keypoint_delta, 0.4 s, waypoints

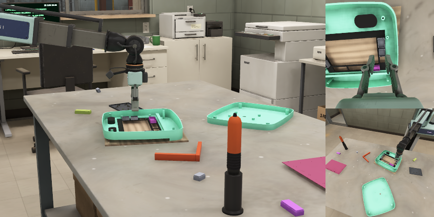R -109 403 1728, -2 100 -1, -10 0 99, 28. Base. Camera 473, 0 23 97, 100 1 0

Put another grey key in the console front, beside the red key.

R541490418467493477506504482
